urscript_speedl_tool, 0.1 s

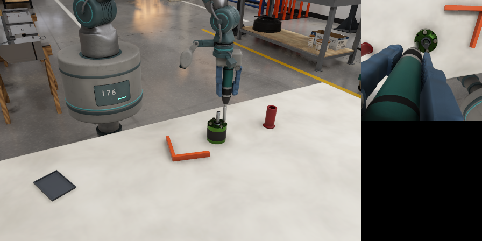R 147 445 970, 3 100 -1, -100 3 5, 35. Base. Camera 635, 0 50 87, 100 -1 0

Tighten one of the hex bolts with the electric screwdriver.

speedl(in_tool([0.003, -0.002, 0.010, 0.00, 0.00, 0.00]), a=5)
rq_move(183)
set_base([0.000, 0.000, 0.00])
